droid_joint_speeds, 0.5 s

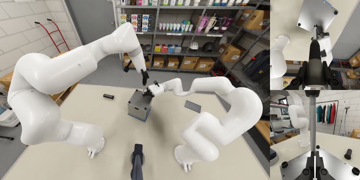R joints -49 42 69 122 49 73 -128, 406 -23 1010, -50 87 -4, 87 50 0, 3. L joints 4 -16 26 100 27 79 127, 391 -4 1222, 6 -42 -91, 99 14 0, 34. Camera -81 9 1568, 68 8 -73, 11 -99 0

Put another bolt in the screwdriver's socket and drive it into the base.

[0.00, 0.00, 0.00, 0.00, 0.00, 0.00, 0.00, 0.96, -0.01, 0.05, 0.00, -0.09, -0.02, 0.04, 0.02, 0.78]
